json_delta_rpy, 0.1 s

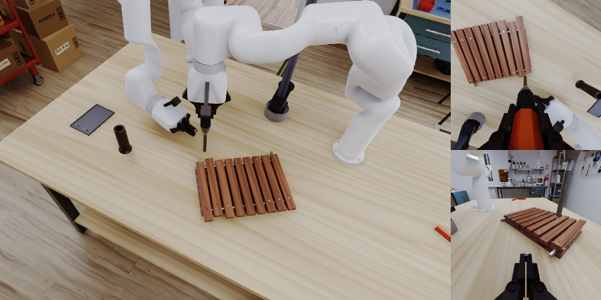R 321 -241 79, 10 97 -22, 99 -10 -1, 2. L 409 -136 306, -1 -2 -100, 43 -90 1, 30. Camera 958 134 887, -59 -21 -78, -42 90 8

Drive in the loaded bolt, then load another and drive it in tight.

{"right": {"grip": 0.00}, "left": {"position": {"x": 16.8, "y": 16.1, "z": -2.6}, "grip": 0.00}}
